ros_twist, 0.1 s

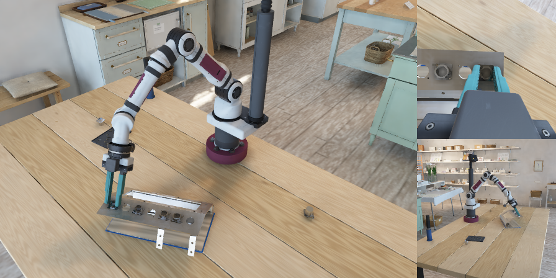R 533 5 127, 45 19 -87, 42 -90 2, 24. Camera 838 678 850, -59 -55 -59, -68 73 0

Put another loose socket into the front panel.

twist: {linear: {x: -0.001, y: -0.002, z: -0.005}, angular: {x: -0.03, y: 0.01, z: 0.00}}
gripper: {position: 0.014}
